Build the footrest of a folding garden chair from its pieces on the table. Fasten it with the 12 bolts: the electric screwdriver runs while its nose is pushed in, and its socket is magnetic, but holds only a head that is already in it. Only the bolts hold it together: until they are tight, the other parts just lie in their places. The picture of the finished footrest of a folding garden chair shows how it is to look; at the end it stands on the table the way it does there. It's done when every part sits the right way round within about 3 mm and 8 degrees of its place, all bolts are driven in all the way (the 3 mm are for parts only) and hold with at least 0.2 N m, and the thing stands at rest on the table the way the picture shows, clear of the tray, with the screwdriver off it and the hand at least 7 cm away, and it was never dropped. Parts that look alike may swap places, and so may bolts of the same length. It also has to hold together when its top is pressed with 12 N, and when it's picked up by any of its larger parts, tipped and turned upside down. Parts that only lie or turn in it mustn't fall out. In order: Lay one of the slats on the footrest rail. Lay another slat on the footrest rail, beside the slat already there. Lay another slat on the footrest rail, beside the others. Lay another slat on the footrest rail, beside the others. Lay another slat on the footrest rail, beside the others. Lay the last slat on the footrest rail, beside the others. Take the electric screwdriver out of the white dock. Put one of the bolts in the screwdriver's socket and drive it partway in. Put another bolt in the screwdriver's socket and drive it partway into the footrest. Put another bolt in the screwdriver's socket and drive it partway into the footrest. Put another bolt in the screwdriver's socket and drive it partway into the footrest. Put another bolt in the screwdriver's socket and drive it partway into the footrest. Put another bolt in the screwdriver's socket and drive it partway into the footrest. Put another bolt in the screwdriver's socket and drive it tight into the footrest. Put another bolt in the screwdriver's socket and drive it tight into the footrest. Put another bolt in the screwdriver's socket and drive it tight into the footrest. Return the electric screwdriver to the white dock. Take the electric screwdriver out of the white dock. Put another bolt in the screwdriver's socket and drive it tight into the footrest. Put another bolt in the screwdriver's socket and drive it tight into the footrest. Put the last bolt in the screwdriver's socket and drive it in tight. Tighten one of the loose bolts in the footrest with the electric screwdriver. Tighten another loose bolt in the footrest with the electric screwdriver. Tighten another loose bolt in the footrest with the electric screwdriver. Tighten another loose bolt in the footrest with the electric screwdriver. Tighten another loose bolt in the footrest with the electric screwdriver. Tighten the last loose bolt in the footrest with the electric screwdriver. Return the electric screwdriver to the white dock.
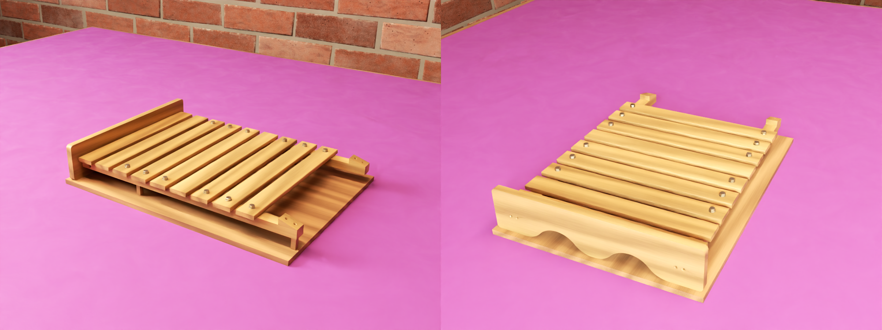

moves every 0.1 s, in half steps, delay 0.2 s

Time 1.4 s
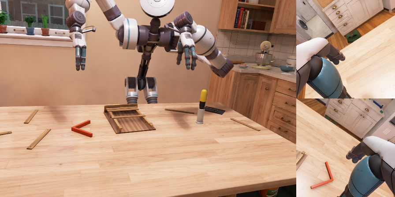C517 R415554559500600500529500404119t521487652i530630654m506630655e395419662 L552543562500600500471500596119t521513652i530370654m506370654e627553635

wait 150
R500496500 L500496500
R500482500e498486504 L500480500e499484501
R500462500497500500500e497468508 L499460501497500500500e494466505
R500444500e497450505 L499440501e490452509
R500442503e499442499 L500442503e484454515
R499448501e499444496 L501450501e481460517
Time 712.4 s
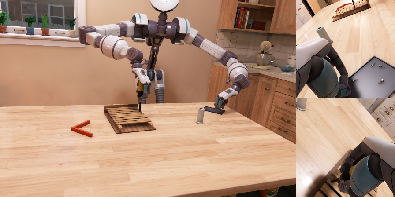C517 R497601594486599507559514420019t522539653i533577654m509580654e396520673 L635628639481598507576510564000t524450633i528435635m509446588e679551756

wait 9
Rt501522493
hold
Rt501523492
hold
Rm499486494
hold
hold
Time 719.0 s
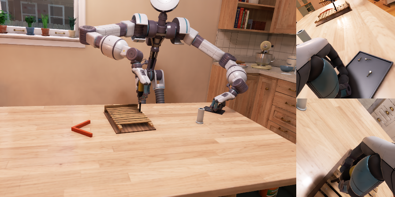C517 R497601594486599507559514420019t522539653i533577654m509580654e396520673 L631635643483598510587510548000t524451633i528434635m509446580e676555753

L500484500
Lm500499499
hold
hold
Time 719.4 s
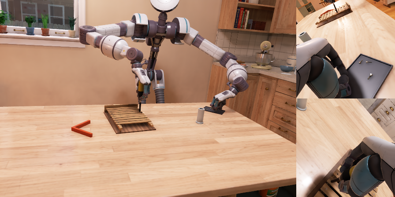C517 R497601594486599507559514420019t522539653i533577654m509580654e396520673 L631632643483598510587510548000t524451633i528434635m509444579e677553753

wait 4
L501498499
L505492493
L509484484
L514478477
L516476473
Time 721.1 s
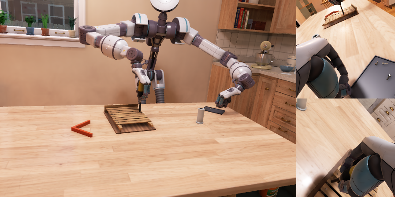C517 R497601594486599507559514420019t522539653i533577654m509580654e396520673 L636624633482598510587511548000t524451633i528434635m509444579e674551745

hold
hold
hold
hold
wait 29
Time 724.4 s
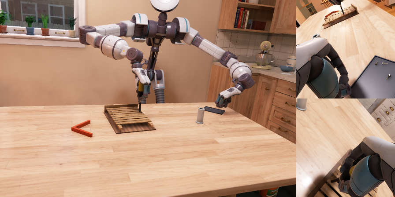C517 R497601594486599507559514420019t522539653i533577654m509580654e396520673 L636624634483598510587511548000t524451633i528434635m509444579e674551745

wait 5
Rt502523492
hold
hold
R505498503497500503500 L500492500
R511500509492500509500 L499480499
R518500514488500516500 L495468494503502492500e509474489
R520502517483500520500e522498480 L491466492511502479500
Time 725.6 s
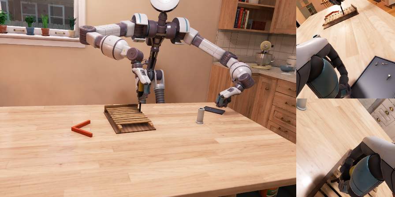C517 R498601594483598505558514420019t522539653i533577654m509580654e396520673 L636622633483598510587511548000t524451633i528434635m509444579e675551745

R524504518482500524500 L486468491515502468500
R524506518482500524500 L486474491513502464500
R523506517483500523500 L486478491512502462500
R522508518483500520500 L485480489511500464500
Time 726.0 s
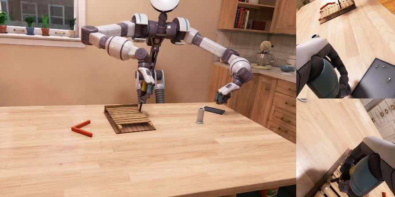C517 R502602597469595494556513418019t522539653i533577654m509580654e401521669 L635616632501598518588491547000t524451633i528434635m509444579e676543740

R516506515486500518500i498491497 L484482488508498461500
R512504511491500511500 L484484488505498461500
R507498505497500505500 L484484488502498460500e487466461
R504490504 L481484488501498462500
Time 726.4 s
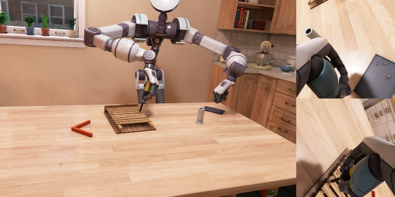C517 R505603599458590486554512417019t522539653i533577654m509580654e406523665 L633613630527593524582465546000t524451633i528434635m509444579e674537732

R504480504 L481484488498498462500
R505472506501500499500 L481486490495498461500
R507472505 L482486489490498461500
R504484502501500499500 L482488489488498462500
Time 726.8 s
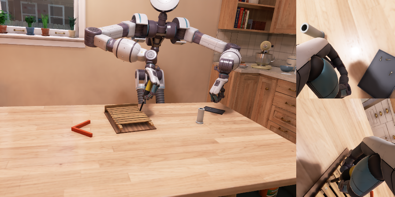C517 R505600600458589486554512417019t522539653i533578654m509580654e407522665 L630609628550583523569446548000t524451633i528435635m509444578e670532725

R506482498 L481490490485498465500
R513464491 L481490488482496465500e486486475
R533440489500504497500 L481490488479498465500
R554428492500510494500e540476470 L481490488476500467500
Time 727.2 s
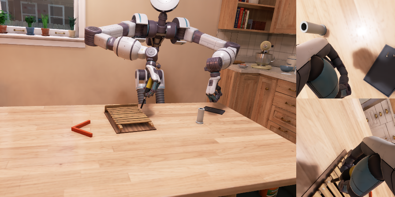C517 R507595599458590486555513417019t522539653i533578654m509580654e407520664 L628607625569571517552436556000t524451633i528435635m509444578e667529720

R573424494500516492500 L482492492475500472500
R582430496501518489500 L484490491473500473500
R588438499501516489500 L482492489472502474500
R588444499502516490500e574486463 L482492489470502476500e488502489
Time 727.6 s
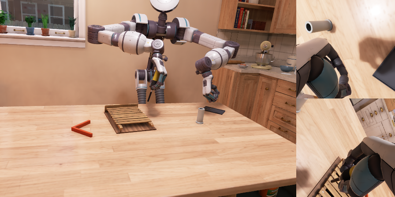C517 R520582598462592490547510412019t522539653i533578654m509580654e417517658 L625604623582557506538437568000t524451633i528435635m509444578e665529716

R591448502502514490500 L481492490467504478500
R593450503502514490500 L484492491466506480500
R597460507502514490500e587492468 L483498493466506482500
R599460506500514492500t501523492 L485496492464508484500
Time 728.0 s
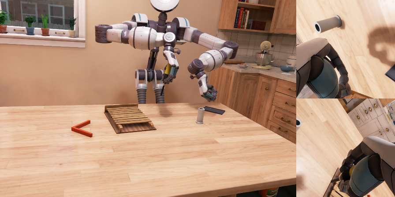C517 R538571598468595495538508408019t522539653i533577654m509580654e432515650 L621602620590544493531449580000t524451633i528435635m509444578e663530715

R599462506500514492500 L485494492464510487500e498512504
R600466510502512493500 L485494495464510487500
R600470510503512492500i499492498e593492481 L488492495464510489500
R597474510503512492500 L486496496464512492500
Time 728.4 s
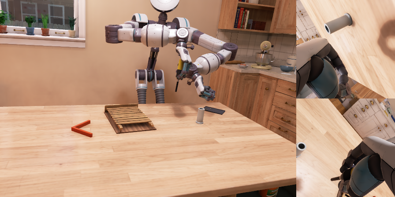C517 R558564599474596500530508405019t522539653i533577654m509580654e450513645 L618600617592532479532467589000t524451633i528435635m509444578e662533715

R597476510502514490500 L489496497465514494500
R600472513500514492500e595492496 L489494497463516495500e506514516
R601476517503514492500 L490496498465516497500
R601480520503514492500 L492494497463518498500
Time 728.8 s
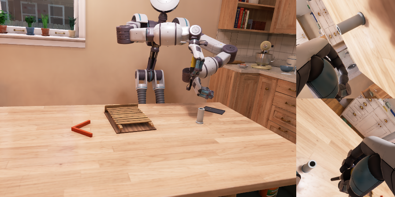C517 R579560601480598504521508403019t522539653i533577654m509580654e469513642 L616598616591522464539489592000t524451633i528435635m509444578e663537718

R601488523503516492500t500522492e597498507 L492496497465518499500
R600492526503516492500 L489494497465518499500
R596498530505516490500 L485490495473516500500
R587512535505516490500e581510516 L483488493484510501500e499502499
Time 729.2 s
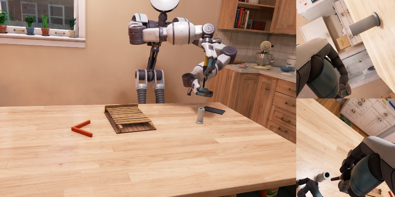C517 R599557605486599509511511401019t522539652i533577654m509580654e490512643 L613596614586511450549512586000t524451633i528435635m509444578e665541722

R565518534503512495500 L488488495
R538516528 L493492495499502499500
R516512518 L497500500
L500498500499500499500
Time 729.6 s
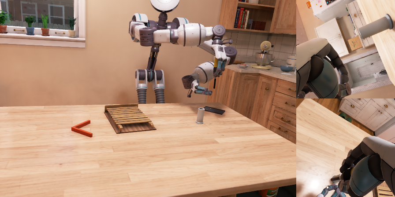C517 R614560611491599513503514401019t522540652i533577654m509580654e503514646 L611594613583508445553518583000t524451633i528435635m509444578e664541722

R501498501 L499498501
hold
hold
hold
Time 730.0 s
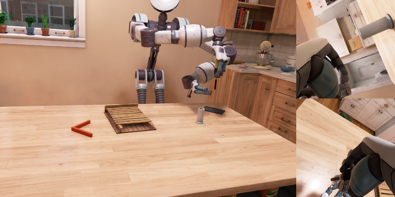C517 R614561612491599513503513401019t522540652i533577654m509580654e504515646 L610594613583507445553518583000t524451633i528435635m509444578e664541721

L500500500
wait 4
Rt499522493
hold
hold
Rt500522492
hold
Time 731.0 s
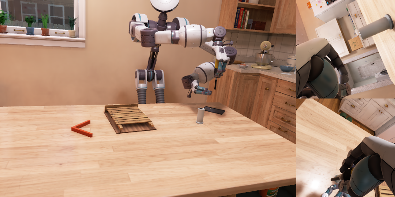C517 R614561612491599513503513401019t522539653i533577654m509580654e504515646 L610594613583507445553518583000t524451633i528435635m509444578e664541721

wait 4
R499500501503502500500
R496504504507510505500
R491508505509518508500
R488508508508524506500e517498504
R485508508503528503500e507486502
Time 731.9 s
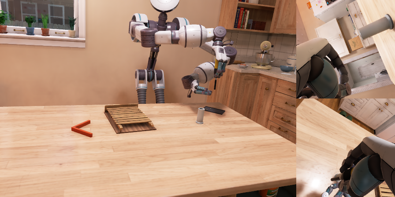C517 R614562613490598516499516401019t522539652i533577654m509580654e506515647 L610594613583507445553518583000t524451633i528435635m509444578e664541721

R490508506500530500500e507472499
R494504502500528500500e511466501
R497506500501524501500e515474502
R500502500500520503500e514480504
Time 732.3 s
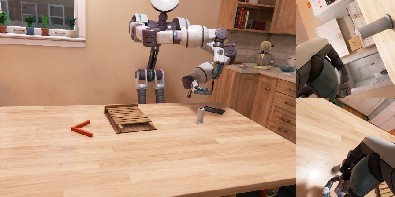C517 R612564614493598521479519404019t522539652i533577654m509580654e507512647 L610593613583507445553518583000t524451633i528435635m509444578e664541721

R501502499499516501500e510482502
R499504499500512500500e506482500
R497500497500508500500e503480500
R499500499500506500500
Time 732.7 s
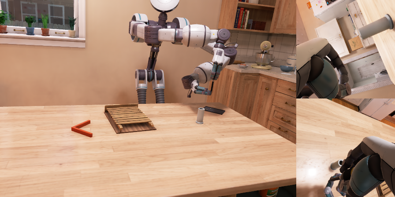C517 R612565614494598521467518408019t522539652i533577654m509580654e510508647 L611594613583507445553518583000t524451633i528435635m509444578e664541721

R499502499e503492500
R499502499500502500500t499522493
R499500499
R499504499500502500500m500486494
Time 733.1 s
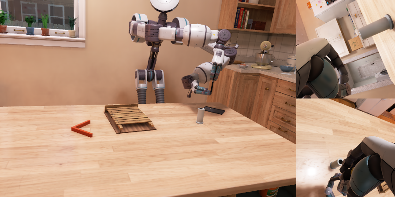C517 R611566614495597522463519409019t522539652i533577654m509580654e510506647 L610594613583507445553518583000t524451633i528435635m509444578e664541721

R499504499t499522492
R500504500
R499504501
R499506501
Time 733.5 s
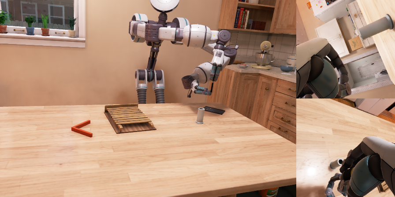C517 R611567614496597522462519409019t521539653i533577654m509580654e510507647 L610594613583507445553518583000t524451633i528435635m509444578e664541721

R500506500 L500498500
R500506500
Rt500523492
hold
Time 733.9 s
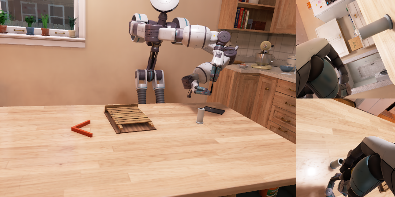C517 R611568614496597522462519409019t521539653i533576654m509580653e510508647 L610594613583507445553518583000t525451633i528435635m509444578e664541721

hold
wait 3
R499500501
R499498501
R499496501
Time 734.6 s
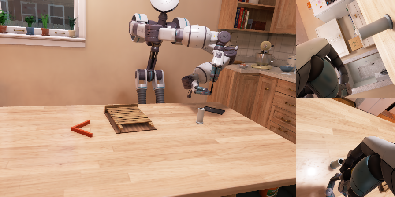C517 R611568614496597522462519409019t521539653i533576654m509580653e510508647 L611594613583507445553518583000t525451633i528435635m509444578e664541721

Rt501523492
R500498500
hold
hold
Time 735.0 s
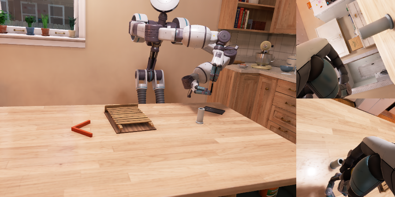C517 R611567614496597522462519409019t521539653i533576654m509580653e510507647 L610594613583507445553518583000t525451633i528435635m509444578e664541721

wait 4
Lm500500501
Lt499498499i500502499m500500502
L500502500m500501503
L500504500m500501503
L499506501m500501504
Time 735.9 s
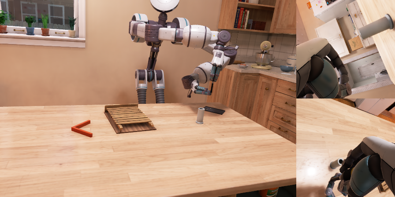C517 R611567614496597522462519409019t521539653i533576654m509580653e510507647 L611594613583507445553518583000t525451633i528435635m509445580e664541721

L499510501t500499500i500501499
L499514501m500500503
L499518501m500500502
L494520505m500500502
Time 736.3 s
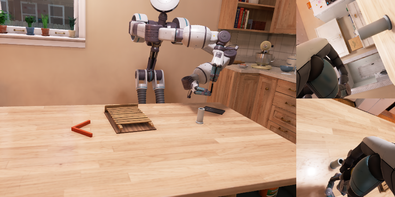C517 R611568614496597522462519409019t521539653i533576654m509580653e510507647 L610596613583507445553518583000t524451633i528435635m509446584e664542721

Rt501523492 L485518510m500500502e490508495
L482514513
L488506508
Lm500500501
